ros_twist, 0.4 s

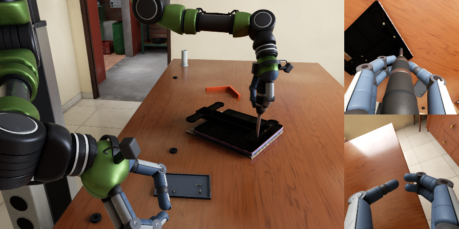R 440 -411 190, 75 -2 -66, -17 -97 -15, 10, tips 0 -14 130, 12 13 131, -12 13 131. L 621 119 159, -3 -1 -100, 35 -94 -1, 19, tips 0 19 145, 12 -19 145, -12 -15 145. Base. Camera 518 -727 511, -18 89 -42, 98 20 -2

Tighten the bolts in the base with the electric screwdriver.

right_twist: {linear: {x: 0.001, y: 0.000, z: -0.001}, angular: {x: 0.00, y: 0.00, z: 0.00}}
right_gripper: {position: 0.009}
right_thumb: {thumb_x: 0.000, thumb_y: 0.000, thumb_z: 0.000}
right_index: {index_x: 0.000, index_y: 0.000, index_z: 0.000}
right_middle: {middle_x: 0.000, middle_y: 0.000, middle_z: 0.000}
left_twist: {linear: {x: 0.026, y: 0.055, z: 0.065}, angular: {x: 0.00, y: -0.01, z: 0.00}}
left_gripper: {position: 0.004}
left_thumb: {thumb_x: 0.000, thumb_y: 0.000, thumb_z: 0.000}
left_index: {index_x: 0.000, index_y: 0.000, index_z: 0.000}
left_middle: {middle_x: 0.000, middle_y: 0.000, middle_z: 0.000}
cmd_vel: {linear: {x: 0.000, y: 0.000}, angular: {z: 0.000}}
